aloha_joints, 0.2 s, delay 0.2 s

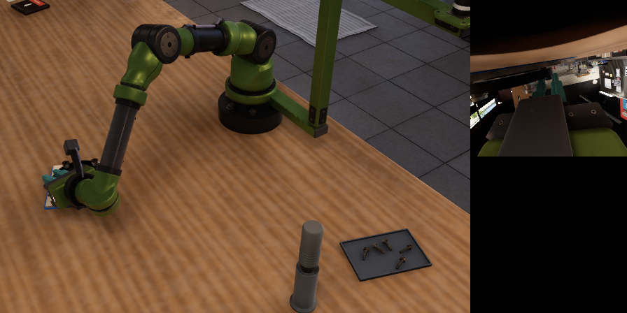R joints -13 65 16 73 -114 109 -75, 523 -1 38, 18 -91 -37, 98 19 1, 15. Camera 685 932 802, -44 -64 -63, -83 56 0
[-0.224, 1.139, 0.271, 1.271, -1.982, 1.900, -1.310, 0.16]

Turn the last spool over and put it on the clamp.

[-0.224, 1.138, 0.272, 1.275, -1.983, 1.898, -1.306, 0.32]
